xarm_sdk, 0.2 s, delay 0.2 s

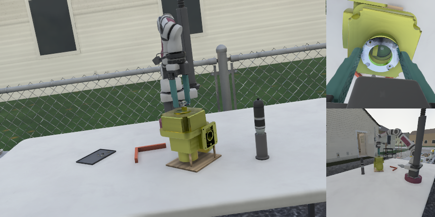R 492 22 994, 0 0 -100, 78 -62 0, 63. Camera 1689 -28 1258, -97 -2 -23, 2 99 -14
arm.set_servo_cartesian([492.4, 22.1, 994.5, -179.9, -0.2, 51.5])
arm.set_gripper_position(665)

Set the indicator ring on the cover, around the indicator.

arm.set_servo_cartesian([493.6, 18.7, 990.5, -179.7, 0.1, 50.6])
arm.set_gripper_position(561)
